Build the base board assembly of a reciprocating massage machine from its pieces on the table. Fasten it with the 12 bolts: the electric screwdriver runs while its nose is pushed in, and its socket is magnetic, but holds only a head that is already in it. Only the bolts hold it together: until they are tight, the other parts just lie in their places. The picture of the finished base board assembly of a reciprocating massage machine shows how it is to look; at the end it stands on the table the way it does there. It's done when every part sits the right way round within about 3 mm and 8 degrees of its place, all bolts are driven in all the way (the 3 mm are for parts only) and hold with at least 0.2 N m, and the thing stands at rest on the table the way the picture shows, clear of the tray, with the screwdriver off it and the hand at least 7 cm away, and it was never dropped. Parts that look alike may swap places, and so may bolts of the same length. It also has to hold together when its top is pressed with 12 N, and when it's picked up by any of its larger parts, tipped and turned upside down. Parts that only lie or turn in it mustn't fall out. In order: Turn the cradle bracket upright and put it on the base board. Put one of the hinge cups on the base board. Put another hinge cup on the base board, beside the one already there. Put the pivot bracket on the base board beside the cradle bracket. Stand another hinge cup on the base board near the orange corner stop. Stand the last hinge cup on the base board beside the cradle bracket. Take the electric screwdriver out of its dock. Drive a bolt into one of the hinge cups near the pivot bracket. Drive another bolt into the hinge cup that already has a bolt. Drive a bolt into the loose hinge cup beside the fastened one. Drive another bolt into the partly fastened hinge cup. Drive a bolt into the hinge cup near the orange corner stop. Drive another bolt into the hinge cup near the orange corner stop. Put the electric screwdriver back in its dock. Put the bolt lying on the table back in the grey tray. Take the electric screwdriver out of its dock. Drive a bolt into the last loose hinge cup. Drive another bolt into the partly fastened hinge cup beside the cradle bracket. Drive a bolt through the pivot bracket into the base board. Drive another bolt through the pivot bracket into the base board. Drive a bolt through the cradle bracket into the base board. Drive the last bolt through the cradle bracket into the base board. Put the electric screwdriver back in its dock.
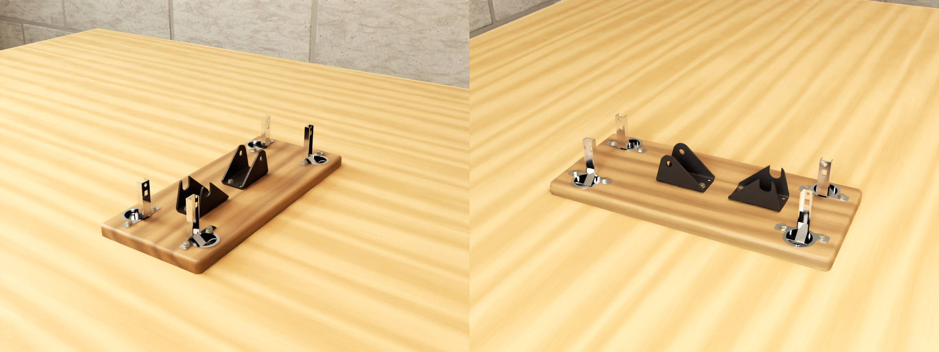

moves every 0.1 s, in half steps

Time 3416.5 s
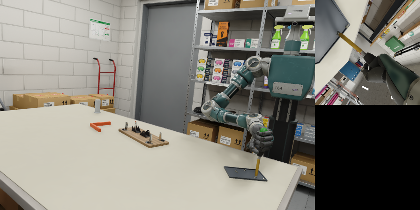C511 R596574465423508437564514424000t535565602i520539567m506537567r490533562l478531560e585566589

R504506500
Rr500509493l500508489
hold
hold
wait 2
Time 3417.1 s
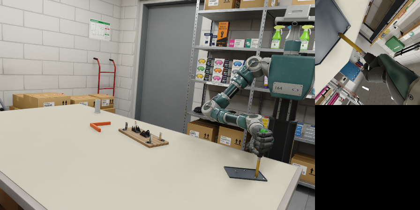C511 R596575465423508437564514424000t535565602i520539567m506537567r491533563l479531560e586566589

Rr499508492
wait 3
Rr498508492
hold
hold
R503500501
hold
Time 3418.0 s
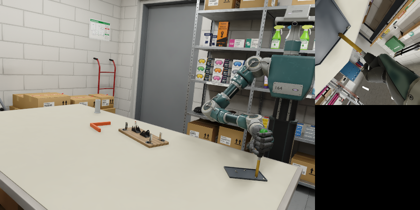C511 R596575465423508437564514424000t535565602i520539567m506537567r490533562l478531560e585566589

hold
hold
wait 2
Rr499509493
R501500502500502500500m499508493
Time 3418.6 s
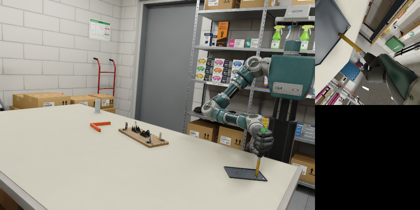C511 R596575465423508437564514424000t535565602i520539567m506537567r490533563l478531560e586566589

R498500505500506500500
R493500509500510500500
R487500516501516502500r500508492
R483500520501520502500
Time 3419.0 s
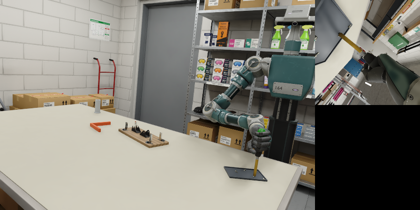C511 R593575468417509444556514419000t535565602i520539567m505537567r491533563l478531560e587567590

R481500521501524502500
R479500522501524502500
R480500524499524503500
R480500524499526503500
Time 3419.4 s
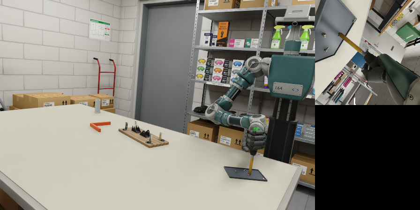C511 R588575474409509459542514410000t535565602i520539567m505537567r491533563l478531560e592570591

R482500523501526502500r499508492
R482500523501526502500m500507493
R482500523499526503500
R482500525499526503500
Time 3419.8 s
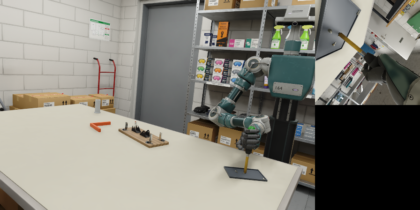C511 R584575479403509477524513404000t535565602i520539567m505537567r491533562l478531560e597573590

R482500525502524504500
R482500525502524504500
R482500525501526502500r498508493
R484500524501526502500
